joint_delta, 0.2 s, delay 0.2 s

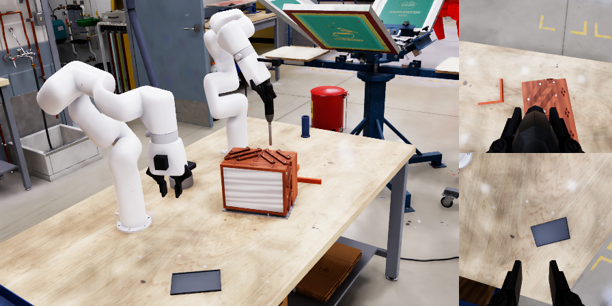R joints 34 -33 -43 128 -22 79 -112, 400 -451 290, 0 0 -100, 92 40 0, 34. L joints 28 -24 17 116 -19 69 -123, 401 72 424, 50 8 -86, 16 -99 0, 34. Camera 1299 -1315 907, -57 72 -39, 80 59 -7

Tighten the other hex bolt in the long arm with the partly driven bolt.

R500499501500500500501500 L511455494530512517495466
